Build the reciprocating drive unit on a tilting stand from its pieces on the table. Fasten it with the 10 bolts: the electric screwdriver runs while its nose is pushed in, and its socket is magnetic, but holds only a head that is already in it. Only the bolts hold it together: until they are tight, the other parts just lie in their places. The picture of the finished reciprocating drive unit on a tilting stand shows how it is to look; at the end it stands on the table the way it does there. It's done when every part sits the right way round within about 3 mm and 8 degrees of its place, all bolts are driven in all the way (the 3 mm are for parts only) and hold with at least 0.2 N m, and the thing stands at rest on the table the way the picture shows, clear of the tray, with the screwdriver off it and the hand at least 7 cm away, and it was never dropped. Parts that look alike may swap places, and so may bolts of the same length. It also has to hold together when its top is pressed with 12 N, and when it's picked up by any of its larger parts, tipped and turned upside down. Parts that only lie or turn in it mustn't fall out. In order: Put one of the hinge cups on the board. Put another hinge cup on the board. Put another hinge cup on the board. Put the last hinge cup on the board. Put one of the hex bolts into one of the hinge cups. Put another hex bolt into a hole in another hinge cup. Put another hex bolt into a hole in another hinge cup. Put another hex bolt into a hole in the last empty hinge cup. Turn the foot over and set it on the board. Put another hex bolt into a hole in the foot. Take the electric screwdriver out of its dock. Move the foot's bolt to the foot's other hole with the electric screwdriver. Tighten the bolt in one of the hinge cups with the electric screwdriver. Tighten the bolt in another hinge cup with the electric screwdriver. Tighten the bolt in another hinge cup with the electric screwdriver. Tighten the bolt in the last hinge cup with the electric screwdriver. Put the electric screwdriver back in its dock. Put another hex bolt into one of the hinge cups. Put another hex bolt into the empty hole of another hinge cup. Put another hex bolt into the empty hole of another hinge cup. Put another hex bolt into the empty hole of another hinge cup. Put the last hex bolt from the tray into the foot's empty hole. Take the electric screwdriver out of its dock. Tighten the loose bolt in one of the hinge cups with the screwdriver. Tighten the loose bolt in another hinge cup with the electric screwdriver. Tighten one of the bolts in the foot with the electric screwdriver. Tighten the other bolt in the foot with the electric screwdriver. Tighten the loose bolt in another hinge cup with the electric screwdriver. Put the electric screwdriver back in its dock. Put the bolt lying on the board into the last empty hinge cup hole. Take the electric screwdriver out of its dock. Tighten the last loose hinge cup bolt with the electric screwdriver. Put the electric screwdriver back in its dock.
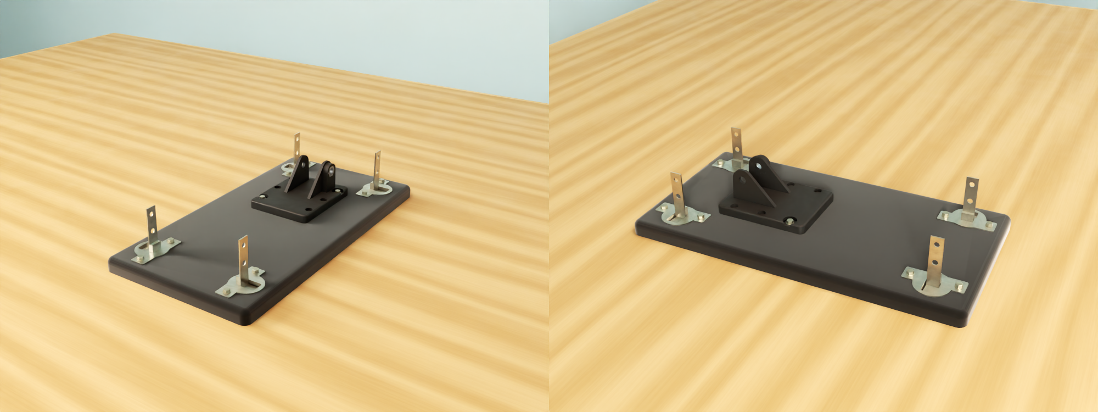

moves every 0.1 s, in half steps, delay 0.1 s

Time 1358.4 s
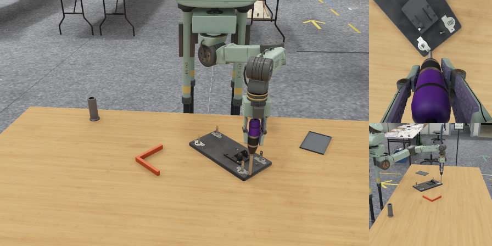C531 R559656488501600500600499499035e588612572

hold
R500496500
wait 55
R501496502
hold
hold
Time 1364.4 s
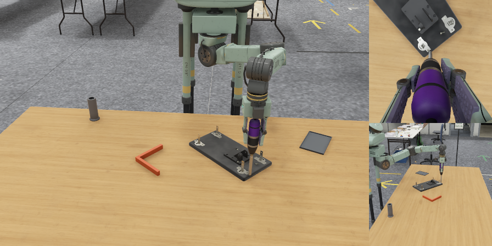C531 R559656488501600500600499499035e589612572

R500498502
R499498504
hold
R500496502
hold
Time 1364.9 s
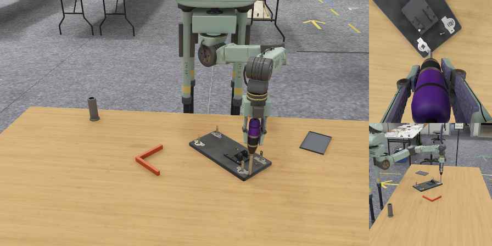C531 R559656489501600500600499499035e589612572

R498496501
hold
R498498500
hold
